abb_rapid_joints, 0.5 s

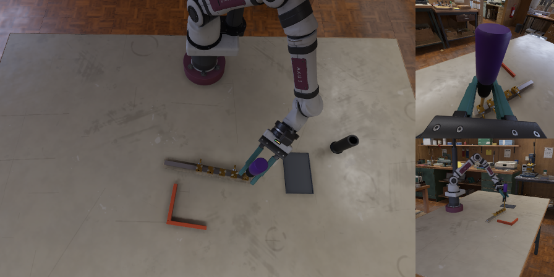R joints -41 41 103 -98 71 -61, 473 131 164, 67 -55 -50, -64 -77 0, 29. Camera 559 9 781, -30 1 -95, -1 100 1
MoveAbsJ [-40.5,41.5,103.0,-98.3,71.3,-60.6], vmax, fine, tool0;
g_MoveTo 29.4;

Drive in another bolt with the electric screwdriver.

MoveAbsJ [-40.4,42.3,102.9,-98.7,71.0,-59.7], vmax, fine, tool0;
g_MoveTo 0.0;
